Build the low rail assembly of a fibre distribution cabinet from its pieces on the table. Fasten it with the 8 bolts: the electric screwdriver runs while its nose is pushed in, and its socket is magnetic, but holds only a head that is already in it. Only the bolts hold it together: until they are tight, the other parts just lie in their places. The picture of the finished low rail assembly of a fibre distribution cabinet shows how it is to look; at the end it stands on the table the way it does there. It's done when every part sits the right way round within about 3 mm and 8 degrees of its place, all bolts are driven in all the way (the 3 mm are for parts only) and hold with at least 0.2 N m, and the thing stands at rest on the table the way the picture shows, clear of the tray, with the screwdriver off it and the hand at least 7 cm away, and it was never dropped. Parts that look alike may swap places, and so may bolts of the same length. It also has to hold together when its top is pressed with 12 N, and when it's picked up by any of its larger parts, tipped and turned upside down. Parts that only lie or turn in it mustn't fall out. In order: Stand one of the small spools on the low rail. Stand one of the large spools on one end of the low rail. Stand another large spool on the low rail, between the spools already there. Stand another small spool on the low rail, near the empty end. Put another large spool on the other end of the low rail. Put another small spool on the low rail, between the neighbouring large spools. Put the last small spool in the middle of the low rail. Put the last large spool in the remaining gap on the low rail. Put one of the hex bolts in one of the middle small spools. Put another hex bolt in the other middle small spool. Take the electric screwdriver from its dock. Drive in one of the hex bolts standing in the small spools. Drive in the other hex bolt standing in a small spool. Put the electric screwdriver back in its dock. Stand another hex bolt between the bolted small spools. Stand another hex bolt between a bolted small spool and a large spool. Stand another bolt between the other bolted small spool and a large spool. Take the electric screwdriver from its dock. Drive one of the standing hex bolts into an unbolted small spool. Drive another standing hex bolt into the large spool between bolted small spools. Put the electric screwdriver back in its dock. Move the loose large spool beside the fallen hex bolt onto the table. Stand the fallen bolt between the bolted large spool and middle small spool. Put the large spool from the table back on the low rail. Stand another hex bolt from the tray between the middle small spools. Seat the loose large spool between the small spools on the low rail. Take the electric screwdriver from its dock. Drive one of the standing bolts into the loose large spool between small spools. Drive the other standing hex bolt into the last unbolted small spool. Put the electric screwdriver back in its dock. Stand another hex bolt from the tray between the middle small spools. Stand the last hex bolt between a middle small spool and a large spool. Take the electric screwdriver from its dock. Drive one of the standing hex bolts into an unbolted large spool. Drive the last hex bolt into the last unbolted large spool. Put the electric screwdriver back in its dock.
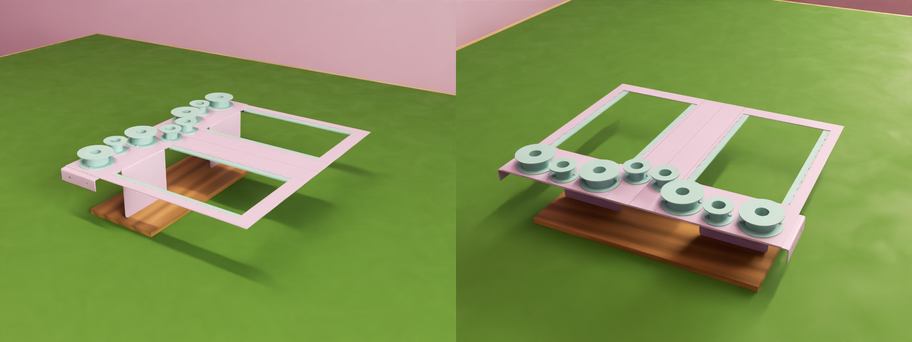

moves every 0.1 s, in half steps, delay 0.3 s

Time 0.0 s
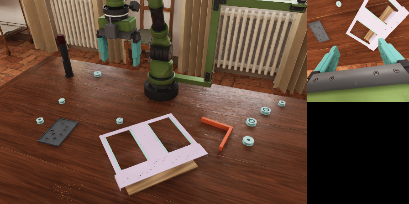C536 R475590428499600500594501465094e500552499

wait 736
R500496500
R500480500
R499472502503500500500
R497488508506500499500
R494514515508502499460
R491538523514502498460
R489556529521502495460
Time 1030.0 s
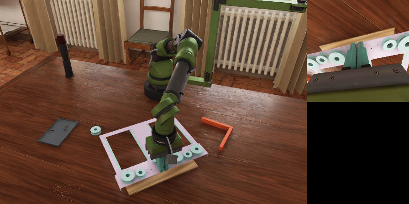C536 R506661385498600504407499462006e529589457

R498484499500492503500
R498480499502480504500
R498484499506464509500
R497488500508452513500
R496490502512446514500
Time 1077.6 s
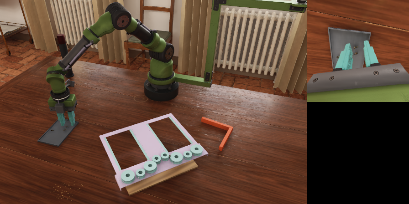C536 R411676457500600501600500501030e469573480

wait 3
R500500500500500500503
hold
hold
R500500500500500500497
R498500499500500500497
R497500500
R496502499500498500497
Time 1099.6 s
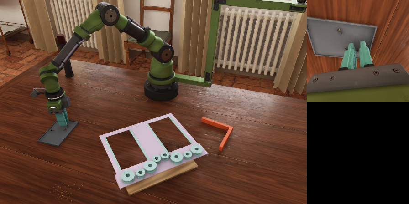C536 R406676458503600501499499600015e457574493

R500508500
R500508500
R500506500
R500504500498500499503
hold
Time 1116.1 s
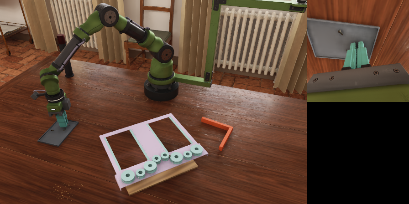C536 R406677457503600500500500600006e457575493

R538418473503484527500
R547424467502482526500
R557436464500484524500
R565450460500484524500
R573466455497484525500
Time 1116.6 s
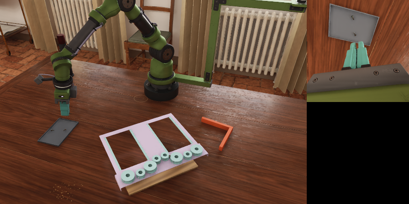C536 R413657452482598501487496599006e472562494

R579478450496482527500
R581488447494482525500
R585494445493482524500
R591496444492482526500
R592494442489482526500
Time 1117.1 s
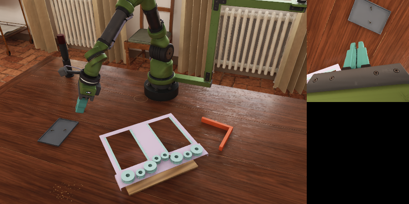C536 R433646439459591494472494596006e491554498

R591494439487482525500
R590494438487482525500
R590494438486482524500
R588496440484480523500
R588498437484480523500
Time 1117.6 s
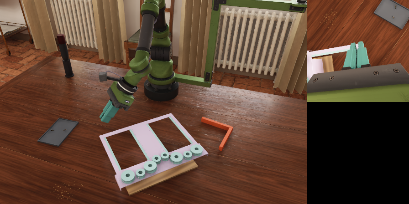C536 R459644423441577477457494590006e503552497

R590498438482480522500
R593502440481480521500e532524454
R592510442481480521500
R588518444480480518500
R576524451481482516500
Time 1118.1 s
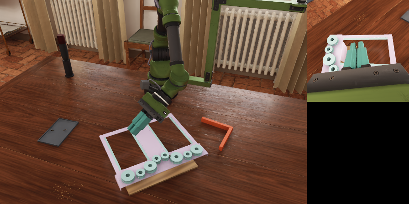C536 R484644406432557454442496581006e512556488

R557530464484484513500
R536532476487488508500
R516526487492492504500
R503516495498496503500
R500508500
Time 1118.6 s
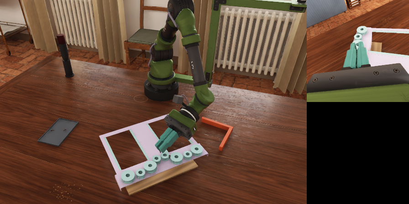C536 R504650393434538435429499571006e523566475

hold
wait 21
R498502499
R496504499497500500500
R494506501
R499506502
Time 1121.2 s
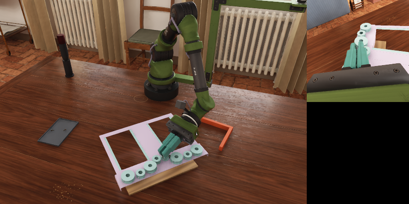C536 R505653392435535432428499569006e525569472

R499506502
R500506503
R499506504
R499504504
R498504503
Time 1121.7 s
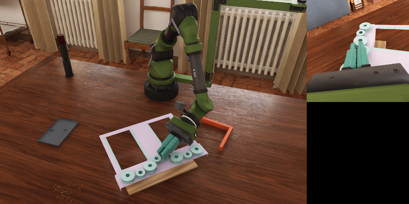C536 R505655393435534432428500569006e526570471

R499504502
hold
R499500502
hold
hold
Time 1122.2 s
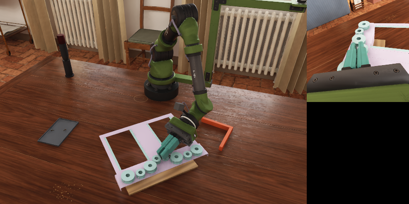C536 R504656393435534432428500569006e526570470

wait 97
R500500500500500500505
hold
hold
hold
R500492500501500498500
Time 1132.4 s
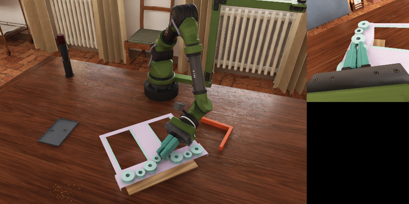C536 R504656394435534432428500569006e526570470

R502476501505500496500
R500470500510500492500
R496480495519500484500
R491490491526500477538
R490496490529498472500
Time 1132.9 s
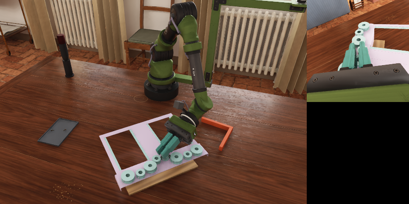C536 R504654394436536433428500569011e525568472

R488500489529498472500
R489504488529498472500
R491506489528496471500
R490506490527496472500
R488506489527496472500
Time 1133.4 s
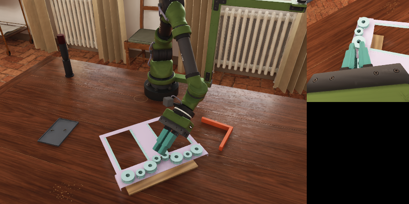C536 R502651392445561442427499568011e514562478

R489508492528496471500
R489508492528496471500
R489510492528496471500
R490510490527496468500
R491510491528496466500
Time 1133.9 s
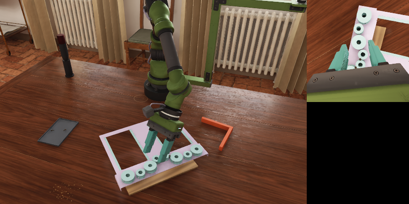C536 R499652388469587463425502566049e502563476

R493512493526494469500
R498516496521494473500
R500512500514498480500
R500506500506500492500
hold
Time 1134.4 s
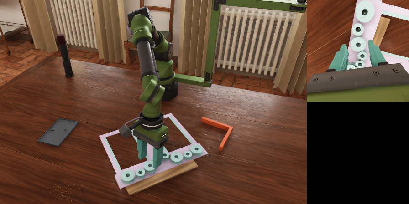C536 R496654386495599485424506565049e489574467

hold
hold
hold
hold
hold
hold
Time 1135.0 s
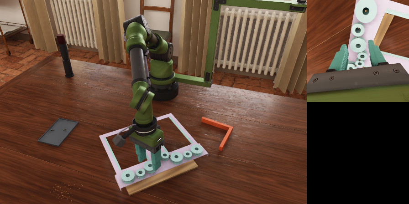C536 R496656386506600493424509564049e486578464

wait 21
R502504501
R502508501501500498500
R503514500
R503518500
R504518501
R500516500
R500510500
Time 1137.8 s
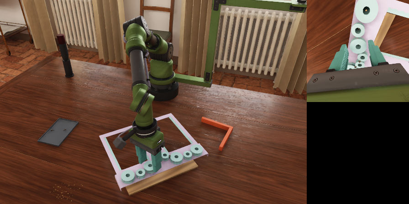C536 R497659386507600494424509564049e486579464

R500504500
hold
R500500500498500499497
hold
R500500500500500500500
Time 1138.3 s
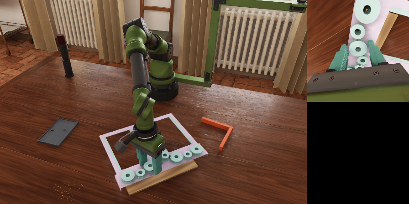C536 R497662386507600494424509565049e486580463

R500500500502500501497
hold
R500500500500500500497
hold
R500500500500500500497
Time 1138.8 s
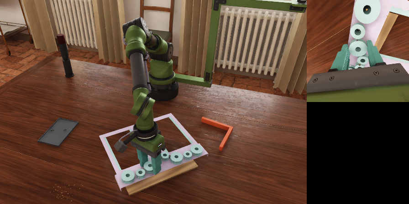C536 R497662386507600494424509565043e486580463

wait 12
R500498500
R500496500502500501500
R498494499504502505500
R498494496507504507500
R500494497509504509500
R501494498506504509500
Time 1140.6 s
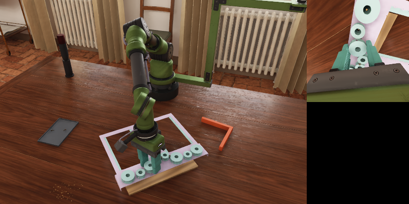C536 R497661386506600495424508565040e486580463

R501496498
hold
hold
hold
hold
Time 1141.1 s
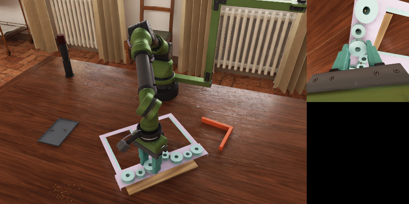C536 R497660385500600499426501567040e490582461

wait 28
R500500500502500501500
R502502501
R504504501
R504506501
R502508501
R499508502
R500506500
R500506500
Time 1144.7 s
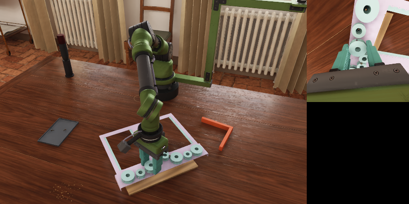C536 R497661386499600500426500567040e490582460

hold
R500502500
hold
hold
hold
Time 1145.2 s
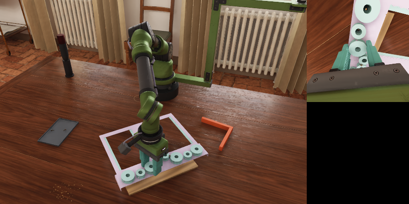C536 R497662386500600500426500567040e490582460

hold
hold
hold
hold
hold
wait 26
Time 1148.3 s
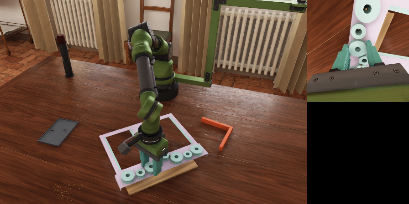C536 R497662386500600500426500567040e490582460

hold
hold
hold
hold
hold
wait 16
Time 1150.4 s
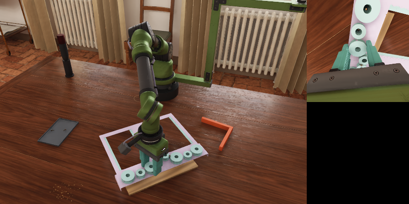C536 R497662386500600500426500567040e490582460

hold
hold
hold
hold
hold
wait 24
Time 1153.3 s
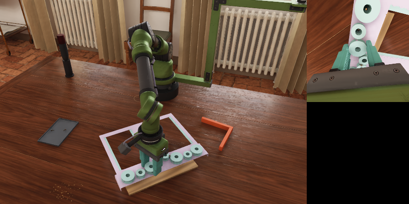C536 R497662386500600500426500567040e490582460

hold
hold
hold
hold
hold
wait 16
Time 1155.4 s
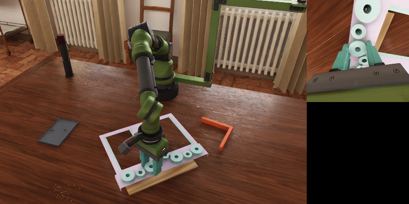C536 R497662386500600500426500567040e490582460

hold
hold
hold
hold
hold
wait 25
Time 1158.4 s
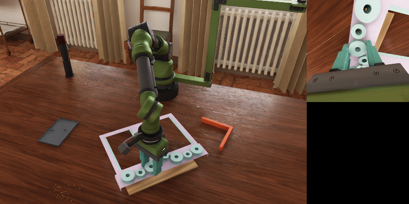C536 R497662386500600500426500567040e490582460

hold
hold
hold
hold
hold
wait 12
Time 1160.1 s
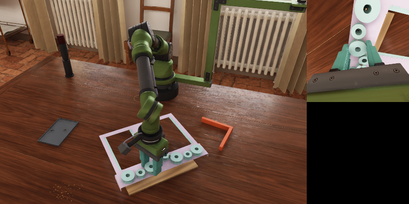C536 R497662386500600500426500567040e490582460

hold
hold
hold
hold
hold
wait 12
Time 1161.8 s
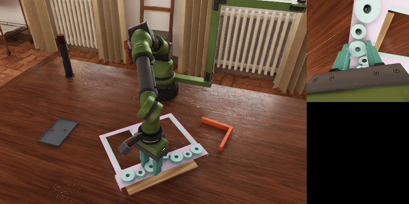C536 R497662386500600500426500567040e490582460

hold
hold
hold
hold
hold
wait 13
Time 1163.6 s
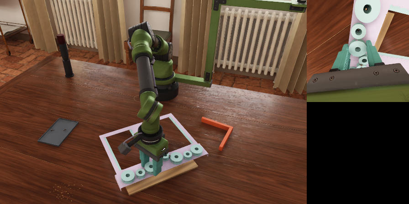C536 R497662386500600500426500567040e490582460

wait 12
R500500500500500500505
hold
hold
hold
hold
hold
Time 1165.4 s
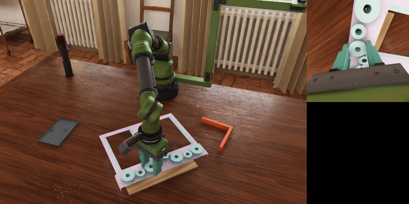C536 R497662386500600500426500567040e490582460

hold
R500484500
R500464503
R491458509499504502500
R479464517496510502500
R458476532494516505500
R439488545491518509500
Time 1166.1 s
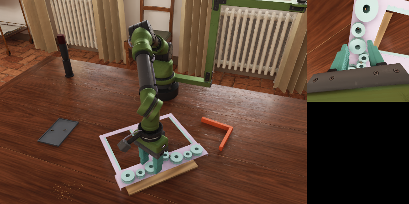C536 R497660386500600500426500567045e491581461

R429496560490522510500
R423498568492524511517
R421496572492526511500e487456564
R421496574492526511500
R422496577492524514500
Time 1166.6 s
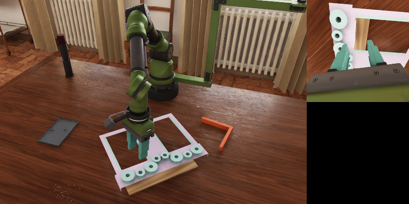C536 R484653396493600494437501578045e487569473

R421496579494524515500
R423496578495526514500
R426498578495526514500
R428498582495524514500
R431498586497524515500
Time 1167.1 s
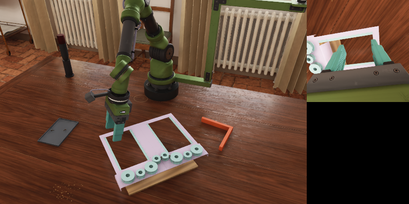C536 R465652415480597489455501589062e487558490

R432498587497526515500
R432498587499526516500
R435498586499526516500
R436498585499526516500
R437496587500524517500
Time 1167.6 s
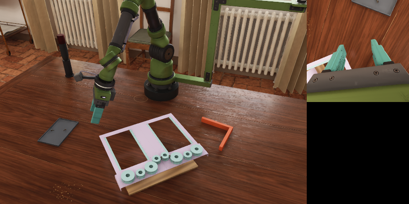C536 R445651438465593491478501597062e491552502

R437496590501524516500
R438498593501526516500
R436500595503526517500
R440500597504526515500
R443500599504526515500
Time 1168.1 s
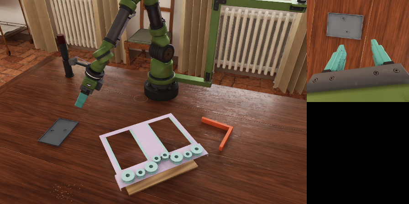C536 R426650462450587500501501600062e494551508

R449498601504526515500
R454496604506524516500
R458494605507524515500
R463494606507526515500
R466494608507526515500
